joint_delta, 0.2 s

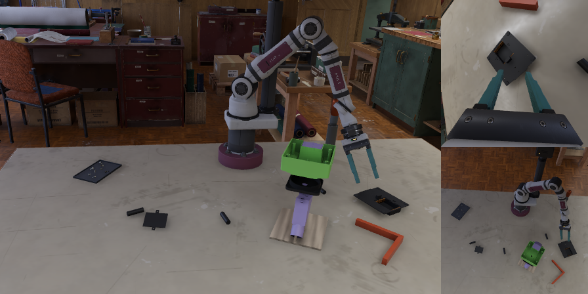R joints -63 38 118 -108 28 3, 290 361 64, 56 20 -81, -37 -80 -46, 48. Camera 1390 -289 674, -91 14 -40, 14 99 3

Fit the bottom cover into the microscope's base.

R522494460681459462499
